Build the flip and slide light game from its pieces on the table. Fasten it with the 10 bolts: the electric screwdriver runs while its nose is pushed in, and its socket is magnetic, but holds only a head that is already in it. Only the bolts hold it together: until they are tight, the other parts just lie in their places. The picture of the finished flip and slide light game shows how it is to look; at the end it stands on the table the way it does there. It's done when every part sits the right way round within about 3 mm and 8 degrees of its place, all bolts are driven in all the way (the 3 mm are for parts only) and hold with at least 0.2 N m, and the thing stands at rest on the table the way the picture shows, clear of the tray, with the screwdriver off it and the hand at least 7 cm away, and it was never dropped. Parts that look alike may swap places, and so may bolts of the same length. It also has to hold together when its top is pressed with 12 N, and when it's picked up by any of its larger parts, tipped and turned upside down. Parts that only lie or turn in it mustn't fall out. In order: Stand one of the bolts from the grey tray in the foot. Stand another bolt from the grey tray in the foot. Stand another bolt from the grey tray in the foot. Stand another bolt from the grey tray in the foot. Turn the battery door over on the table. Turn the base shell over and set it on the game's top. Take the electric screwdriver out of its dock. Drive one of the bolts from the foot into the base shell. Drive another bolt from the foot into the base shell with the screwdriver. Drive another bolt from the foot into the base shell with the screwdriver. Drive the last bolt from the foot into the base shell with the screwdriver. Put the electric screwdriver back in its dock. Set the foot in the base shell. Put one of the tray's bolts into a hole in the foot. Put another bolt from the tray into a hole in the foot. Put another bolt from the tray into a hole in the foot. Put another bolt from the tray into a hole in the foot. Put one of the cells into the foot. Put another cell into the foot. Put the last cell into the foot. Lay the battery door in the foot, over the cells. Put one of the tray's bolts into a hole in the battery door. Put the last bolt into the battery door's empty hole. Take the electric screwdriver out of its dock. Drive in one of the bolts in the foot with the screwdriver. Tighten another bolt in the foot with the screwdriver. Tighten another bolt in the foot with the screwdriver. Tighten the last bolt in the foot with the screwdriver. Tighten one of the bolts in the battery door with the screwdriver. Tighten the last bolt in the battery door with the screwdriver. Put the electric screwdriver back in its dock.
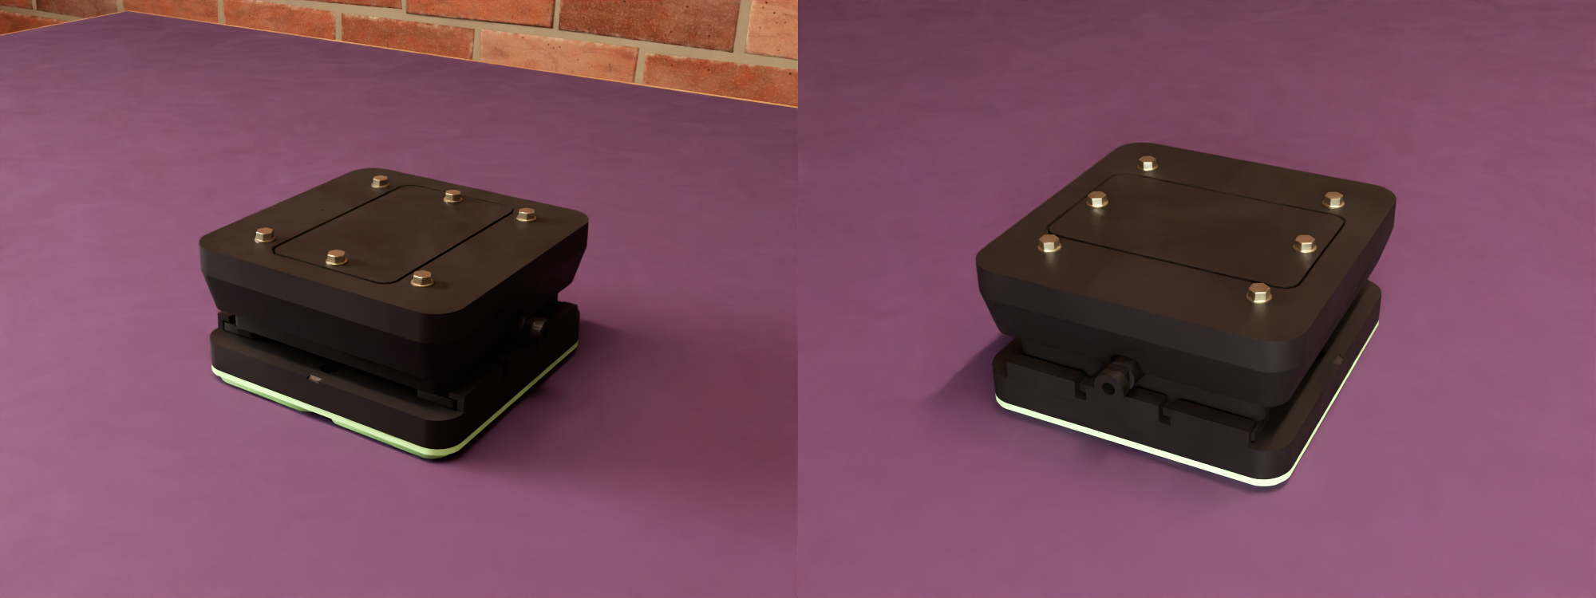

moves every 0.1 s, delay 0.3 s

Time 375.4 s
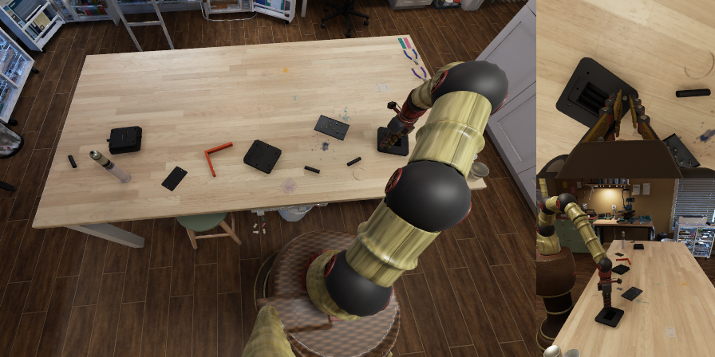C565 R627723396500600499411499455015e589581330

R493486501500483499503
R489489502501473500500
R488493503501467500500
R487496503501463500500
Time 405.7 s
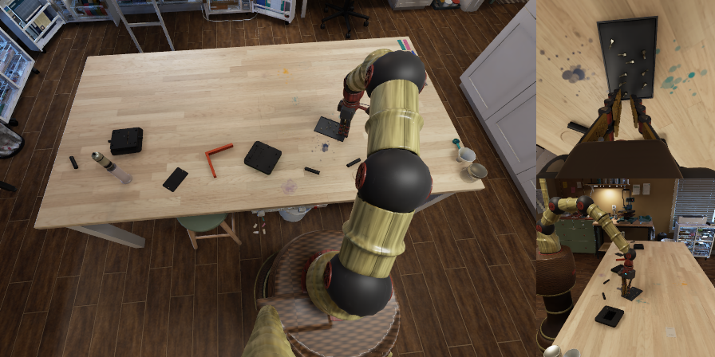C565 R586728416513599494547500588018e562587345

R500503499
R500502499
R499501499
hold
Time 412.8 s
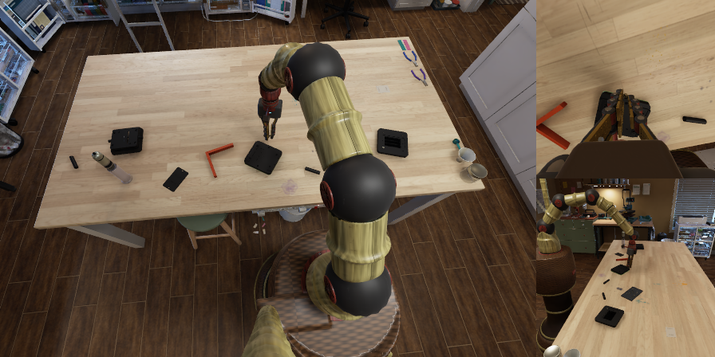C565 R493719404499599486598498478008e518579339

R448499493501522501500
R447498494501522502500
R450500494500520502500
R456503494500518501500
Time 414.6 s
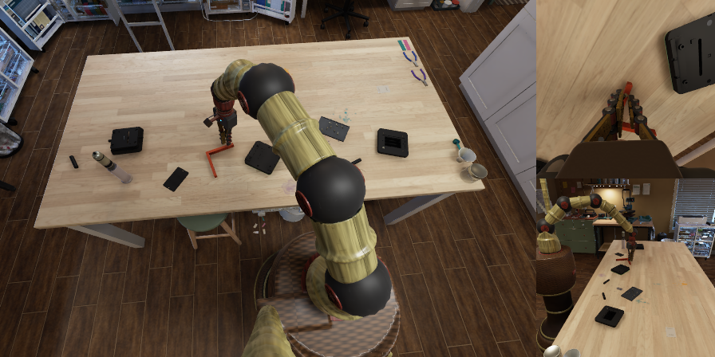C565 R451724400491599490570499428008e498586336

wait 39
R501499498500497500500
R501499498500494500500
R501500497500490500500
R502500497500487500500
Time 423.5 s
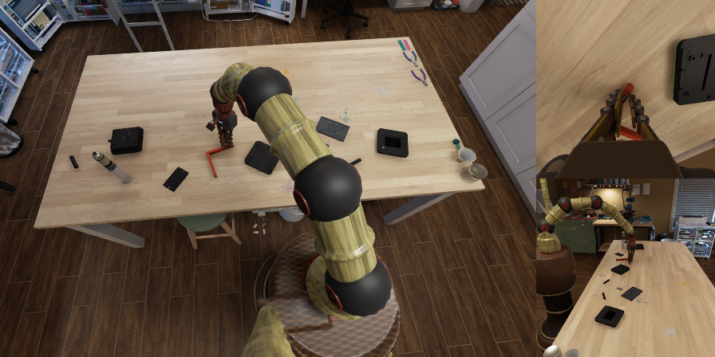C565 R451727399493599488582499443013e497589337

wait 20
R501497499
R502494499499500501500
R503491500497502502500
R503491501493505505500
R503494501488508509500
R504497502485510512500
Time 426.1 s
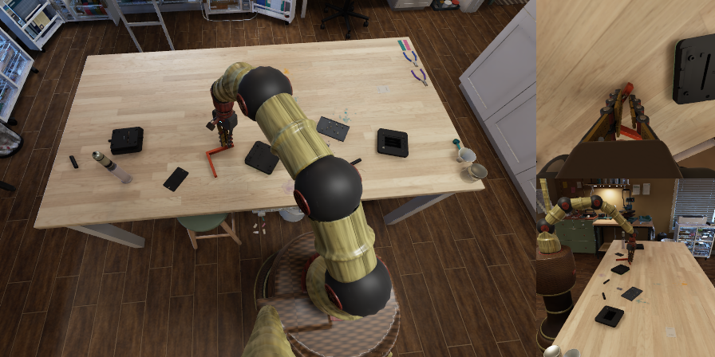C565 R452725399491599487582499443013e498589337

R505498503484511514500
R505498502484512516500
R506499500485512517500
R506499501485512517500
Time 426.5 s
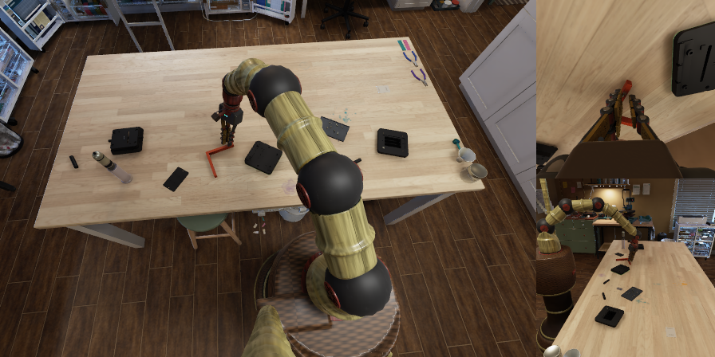C565 R453724400478594473575499434013e502592342

R506499501486512517500
R505501501486513518500
R505501500487513519500
R505501500488512520500
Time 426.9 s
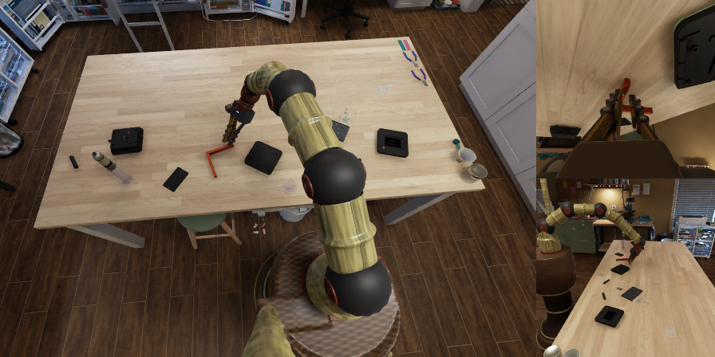C565 R454724401453579460563499423013e512601349

R505500500490511519500
R505501499492510516500
R503501499494508512500
R502500499496505508500
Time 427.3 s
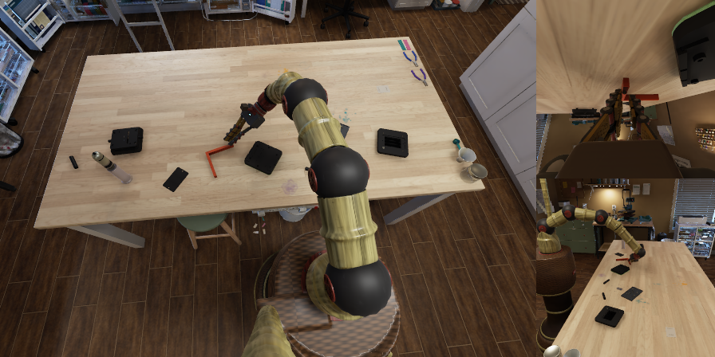C565 R456725402426553459548499412013e523615355

R502499499498503505500
R502498499499502503500
R502499499499502503500
hold
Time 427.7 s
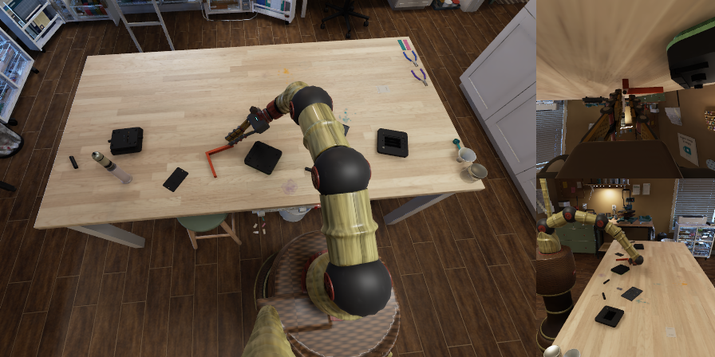C565 R456725402417541462541499409013e526620356

hold
R500497499500500501500
hold
R501498499
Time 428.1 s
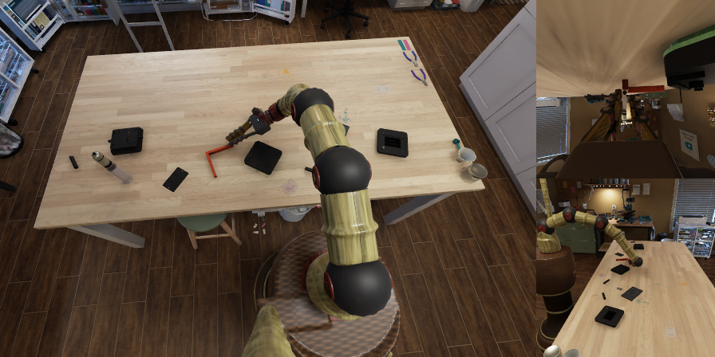C565 R457726402415538463539499408013e527622356

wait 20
R500499498
R499499498
R498500498
R498500499
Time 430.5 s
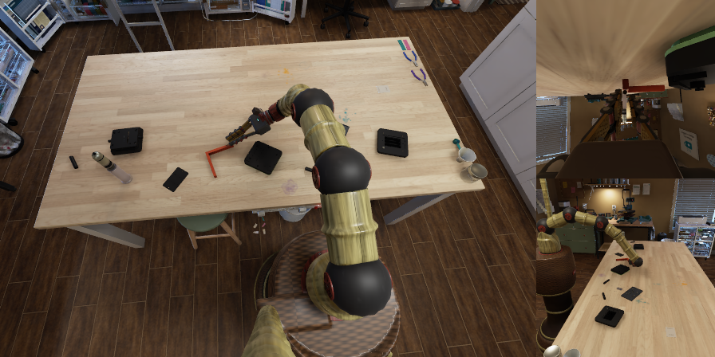C565 R457726402415538463539500408013e527622356

R498501499
R498500499
R499501498
R499501498
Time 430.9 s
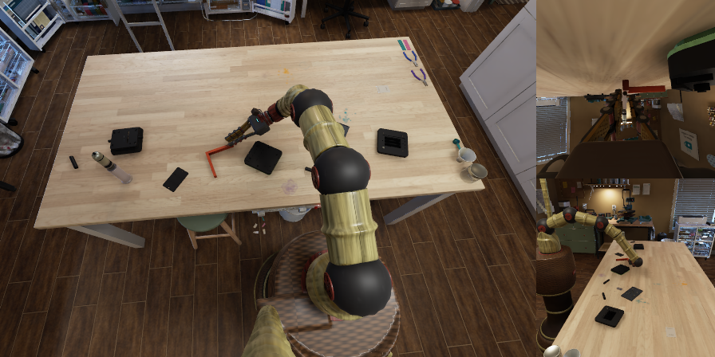C565 R455727402415538463540500408013e527623356

R499501498
R499499498
R500499498
R500499498
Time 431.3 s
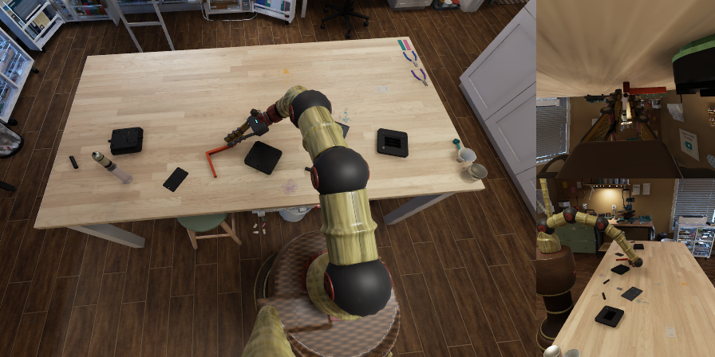C565 R455728401415538463540500408013e526624356

R500500499
R500500499
R501498499
hold
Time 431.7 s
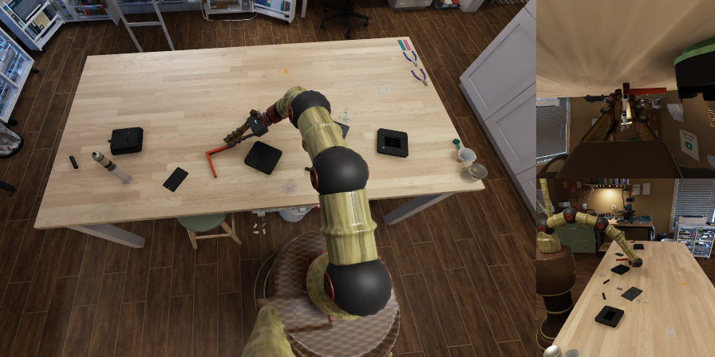C565 R454728401415538463540500408013e526624356

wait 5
R501498500
R501497500500500500493
hold
hold
hold
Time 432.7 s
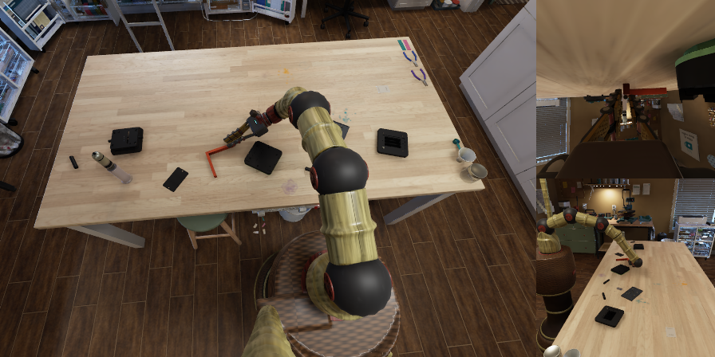C565 R454728401415537463540499408014e526625356

hold
hold
R501498499500500500497
hold
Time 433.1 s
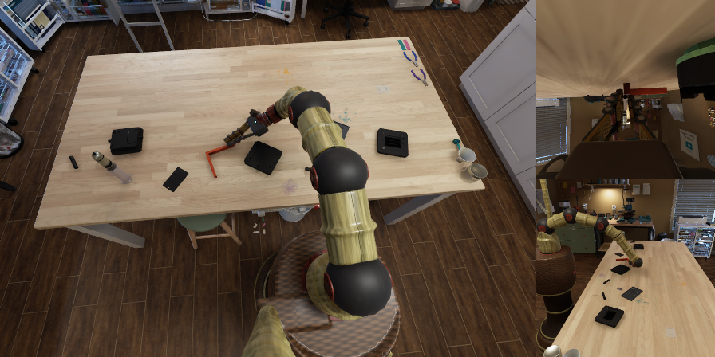C565 R454728401415538463540499408008e526624356

hold
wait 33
R501494499
R502489498
R510481499501500499500
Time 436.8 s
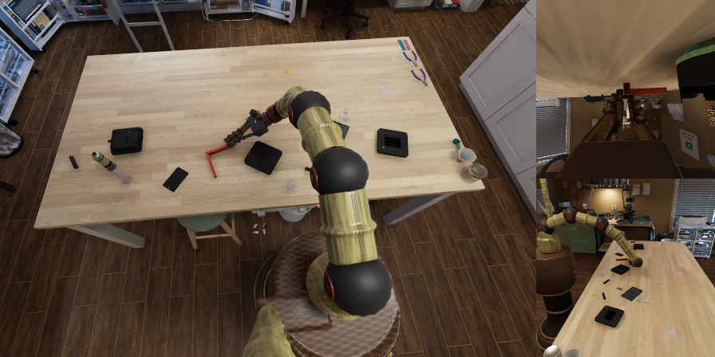C565 R454728401415538463540499408008e526624356

R520475500502500497500
R535475501503500494500
R547481502503500491500
R554487503504500490500
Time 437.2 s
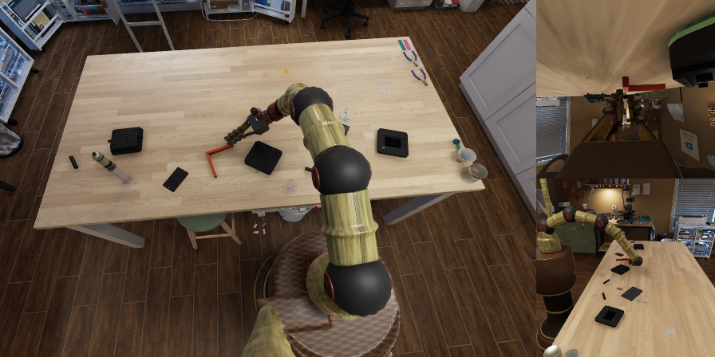C565 R456723401415539464539500408008e527620355

R555490504504499490500
R554493504504499490500
R553495504504500489500
R554496504504500489500
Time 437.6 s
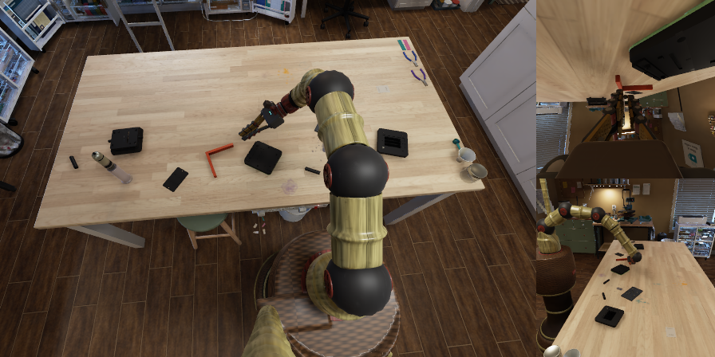C565 R475717403420550467538500408008e535606354

R555497504504499489500
R555498505504499489500
R554497504505499489500
R554497503505500489500
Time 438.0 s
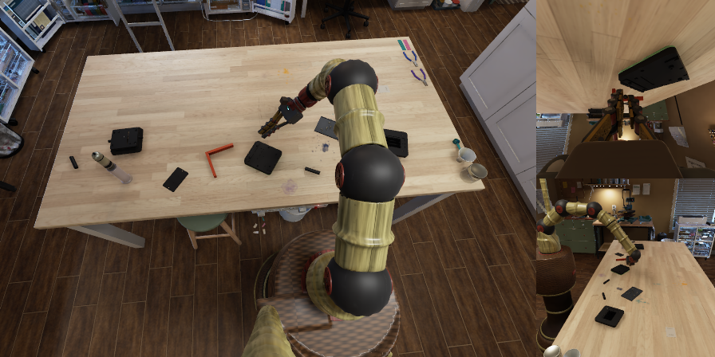C565 R499715405429564471538500408008e547596351

R555497502504500489500
R556497503504500489500
R555497504504499489500
R554498504504499489500
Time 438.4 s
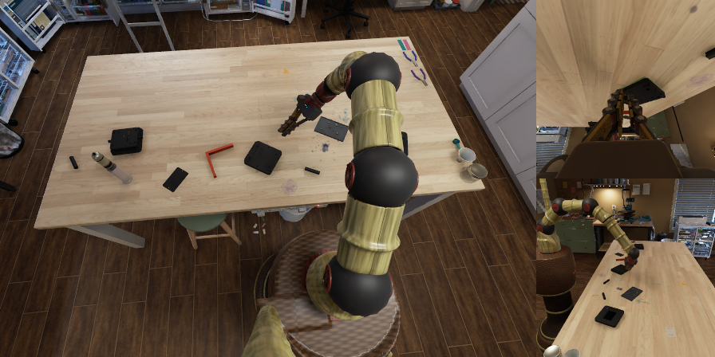C565 R518715407438574475538501407008e553591348

R553498503504500489500
R553497503505500489500
R552495503505500489500
R552496503505500489500
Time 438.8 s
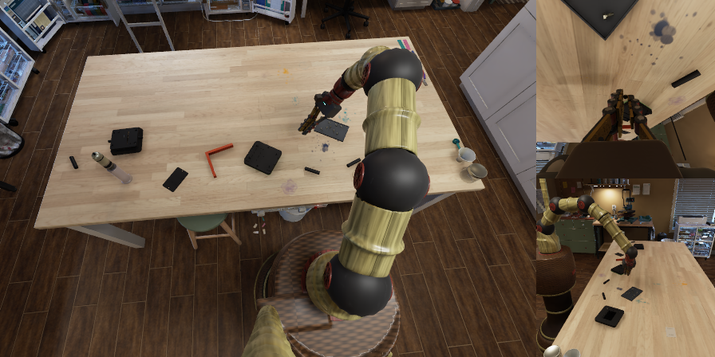C565 R543715409451585480538500407008e562585345

R553497503504500489500
R553497502504499489500
R552498503504500489500
R551498503505500489500
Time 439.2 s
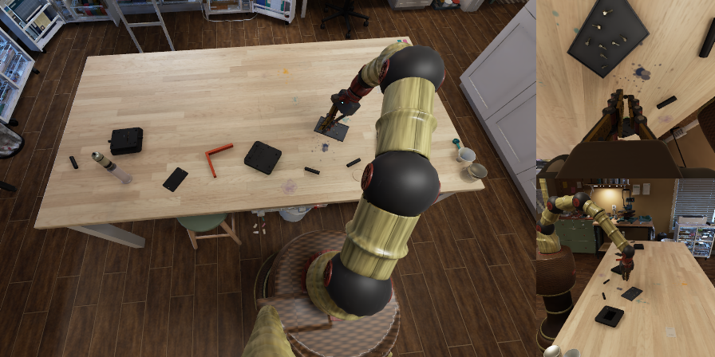C565 R564714410463592486538501407008e569582342

R552499503505500489500
R553499503505500489500
R554499503505500489500
R554499503504500488500
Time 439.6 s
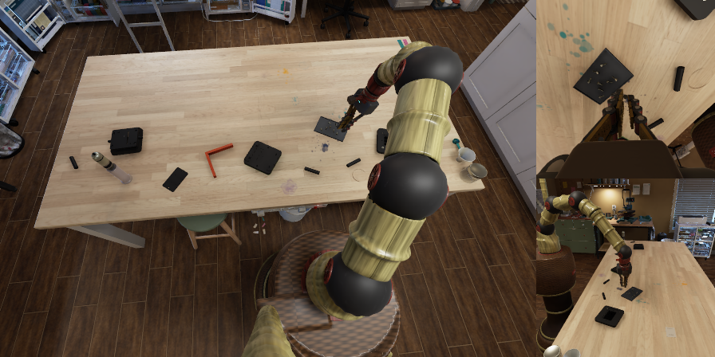C565 R585714411476597492538502408008e575580339

R553500503504500488500
R553502504505500489500
R553504504505500489500
R549509504504500490500
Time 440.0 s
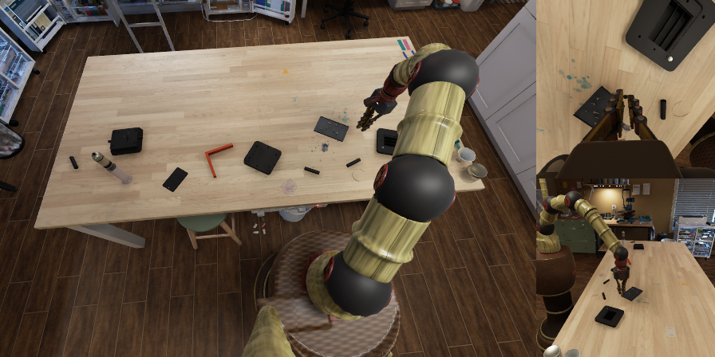C565 R607714413491600498538501408008e580581337

R539515503504500491500
R524515501503500494500
R510509500
R502504500500499498500
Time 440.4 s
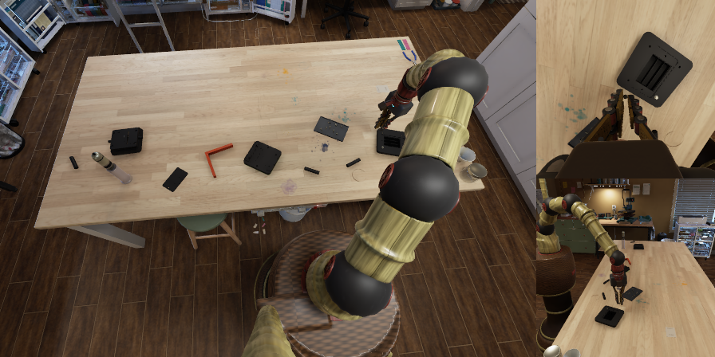C565 R627718415503600503538502408008e586586337

R500502499
R499502499500500499500
R499501499
R499500499
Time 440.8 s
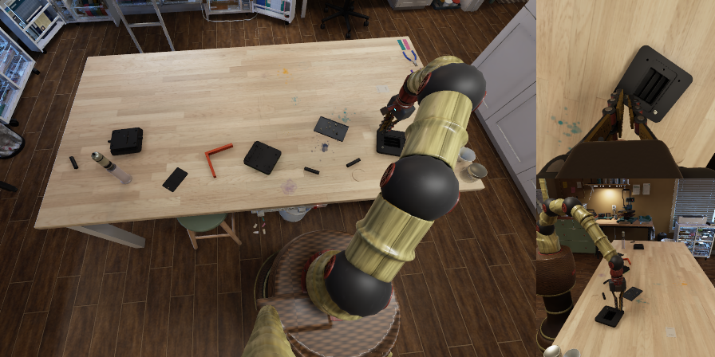C565 R630722415506600504539501408008e587588337

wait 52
R499499499
R498500500
R498501500
R498500500
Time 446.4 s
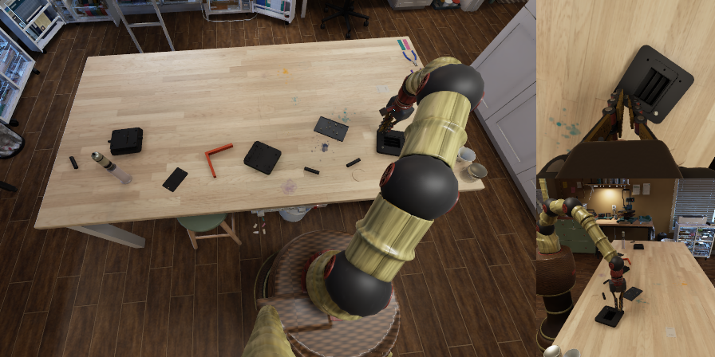C565 R630723415506600504539501408008e587588337

R498501499
R499501499
R499502499
R500501500
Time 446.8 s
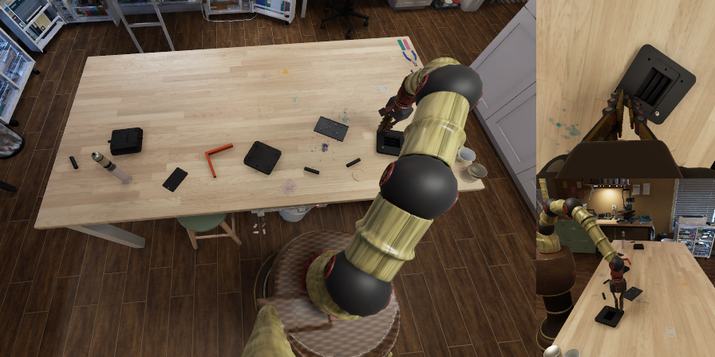C565 R629724415506600504539501408008e587589338

R500501499
R500501498
R499502498
R498501499
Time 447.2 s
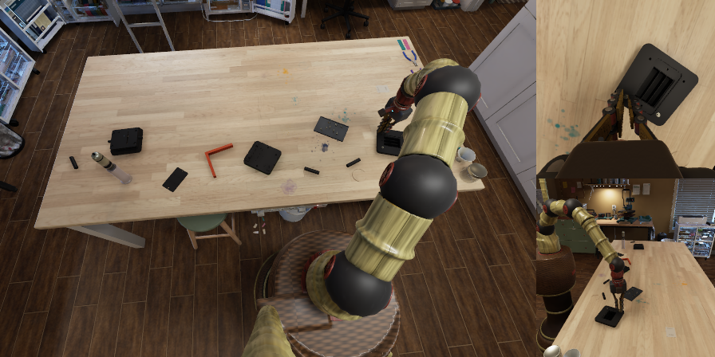C565 R629725416506600504539501408008e588590338

hold
R499498499
hold
R499498499500500500505
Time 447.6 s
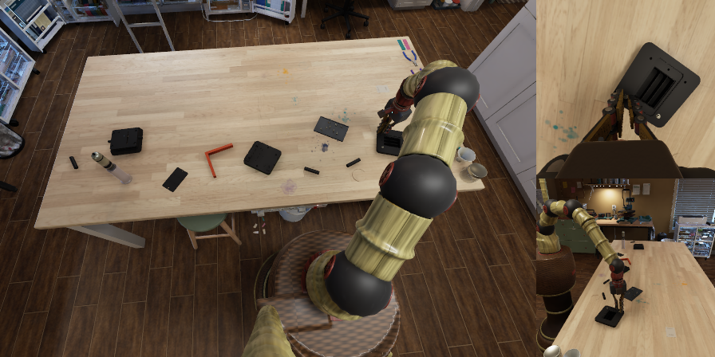C565 R629726415506600504539501408008e588591338

hold
hold
hold
hold
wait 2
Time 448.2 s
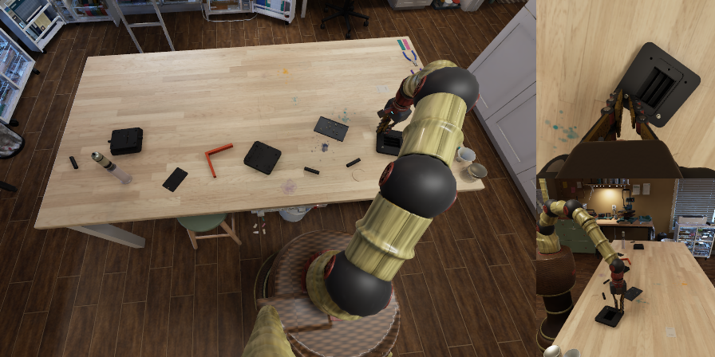C565 R629726415506600504539501408013e588591339

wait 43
R499495499
R499490499
R500486499501495500514
R500486499500486500500
R501489499499477501500
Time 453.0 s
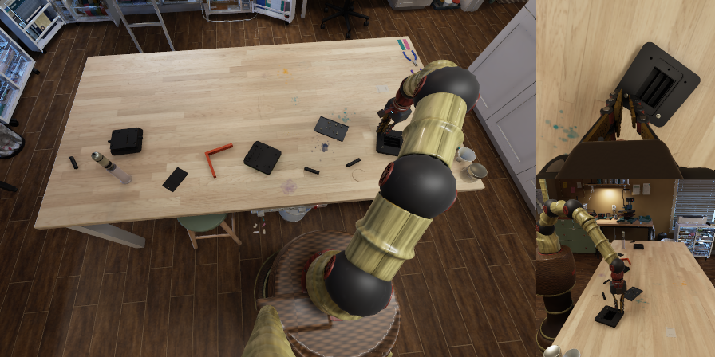C565 R629726415506600504539501408013e588591338

R501492500499469501500
R502496499498464501500
R501498499498462501500
R501498499498462500500
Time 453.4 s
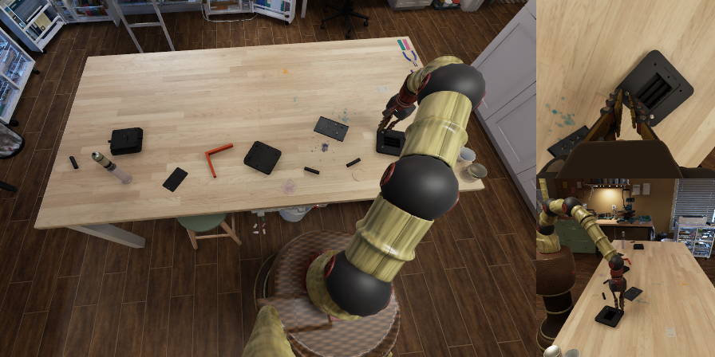C565 R630721416504600505564501423020e588588337

R501497499498462500500
R500497499498462500500
R500498499498462500500
R500499499499464499500
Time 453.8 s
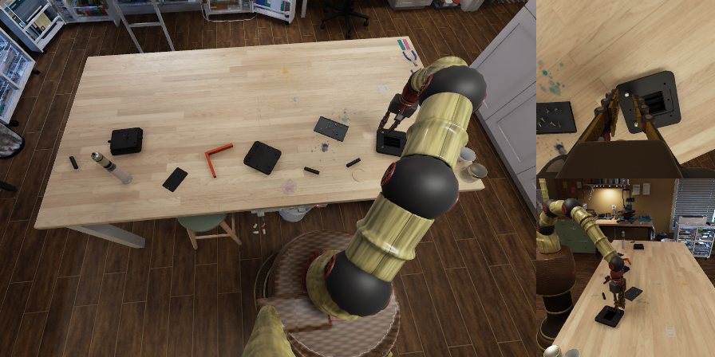C565 R630721415501600503592501461027e589589337

R501498500499468499500
R500497500499476499500
R499497499499486500500
R499498499500493500500
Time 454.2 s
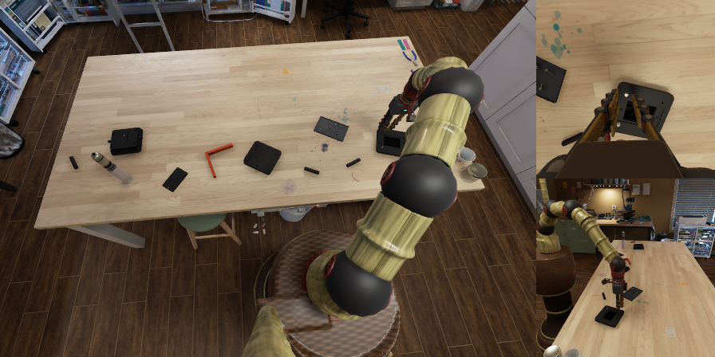C565 R631721415500600501599500512027e590591338

R500498499500497500500
R499498498500498500500
R499498498500498500500
hold
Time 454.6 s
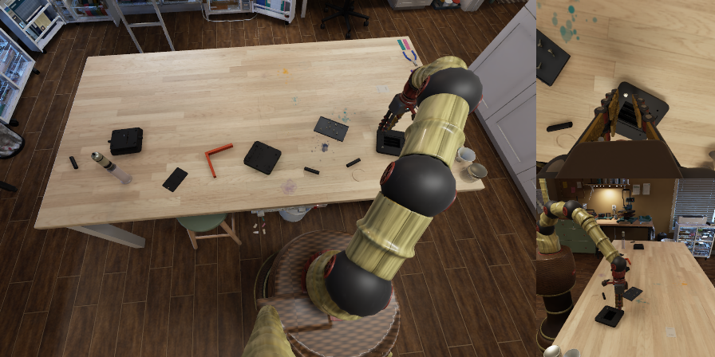C565 R631721415500600500595500531027e590592339

hold
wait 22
R499501499
R499504499
R499507500
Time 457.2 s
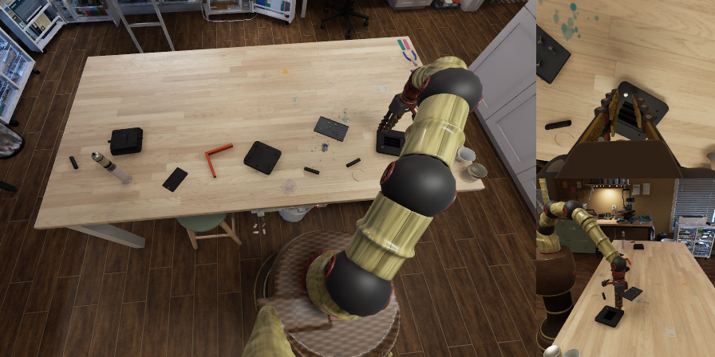C565 R631721415500600500594500533027e590592339

R500508500
R500507500
R500505499
R499502499
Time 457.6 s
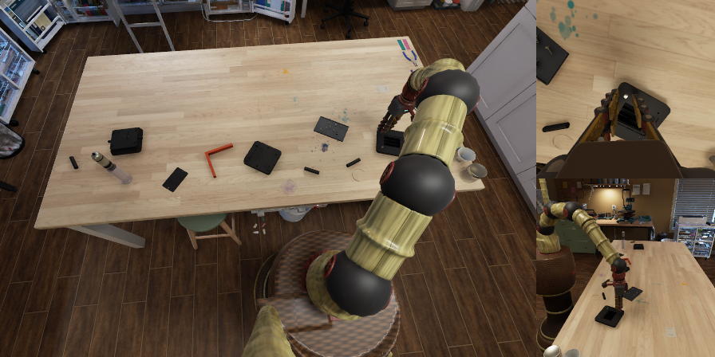C565 R631724415500600499594501533027e590594340

hold
hold
hold
hold
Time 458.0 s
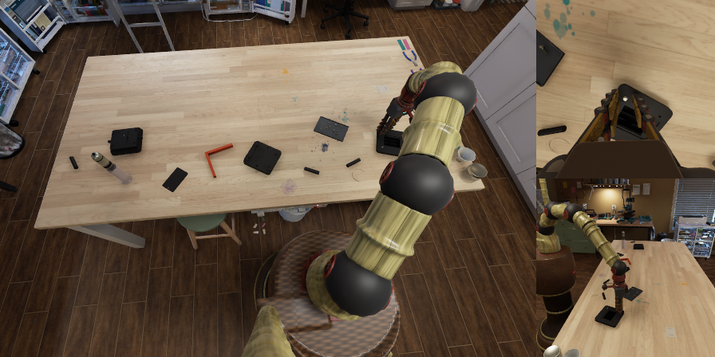C565 R631726416500600500594500533027e591596340

hold
R499498499500500499483
hold
hold
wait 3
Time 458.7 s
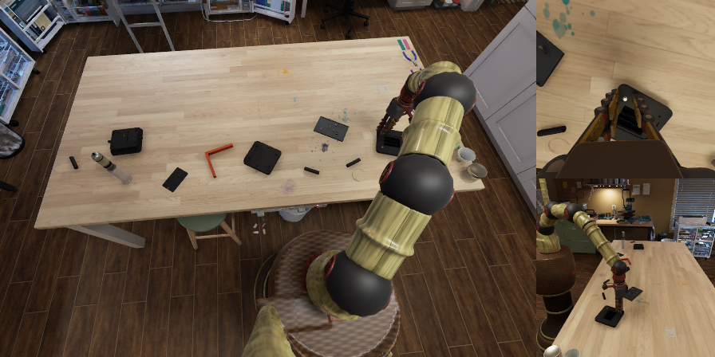C565 R631726416500600499594500533024e590596340

hold
hold
hold
hold
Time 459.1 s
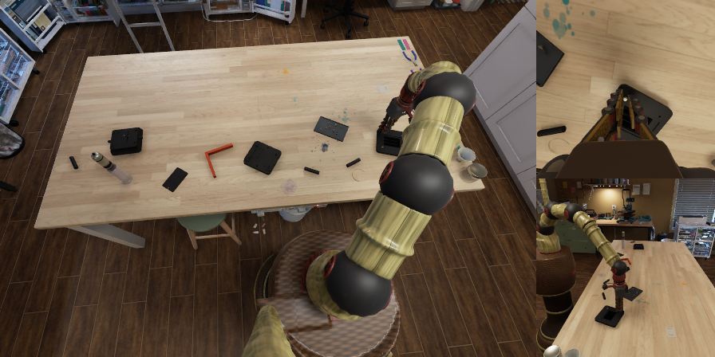C565 R631726416500600499594500533010e590596340

hold
hold
R499498499500500500505
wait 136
R500495498
R499490498
R494486500501505500500
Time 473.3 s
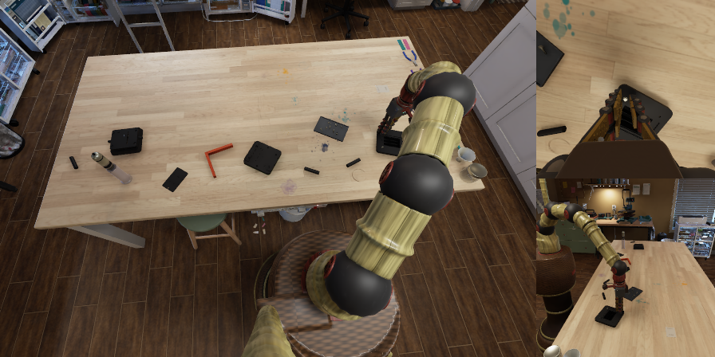C565 R631726416500600499594500533015e590596340

R485485502501514501503
R475487505500524501503
R467492506500531502503
R462495508500535502497
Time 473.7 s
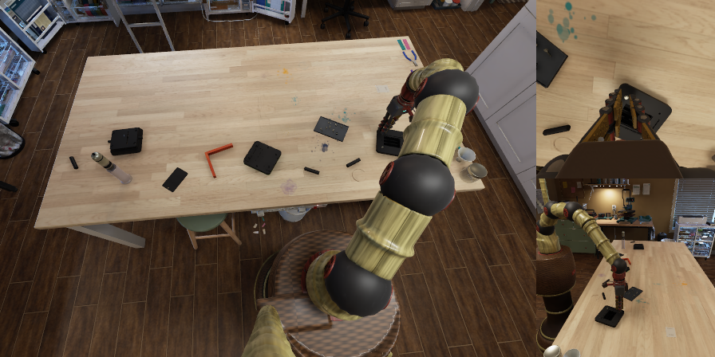C565 R629722416500600500597500525015e589592339

R462496509500536502500
R461496509500537502500
R463497509501537502500
R463498509502537502505
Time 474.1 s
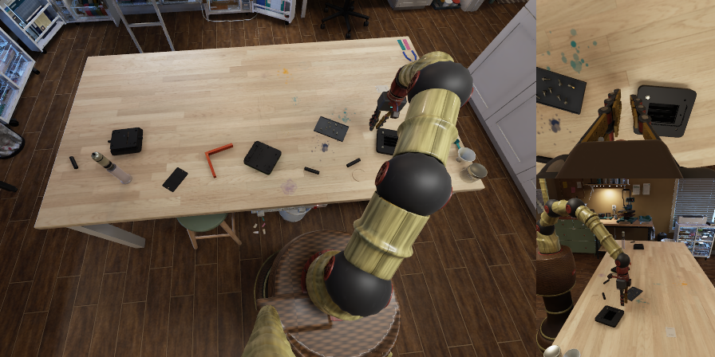C565 R617720419498600501599502484018e584589340

R463498510502536502500
R463498511502536501500
R463499511501537501500
R463501510502537501500
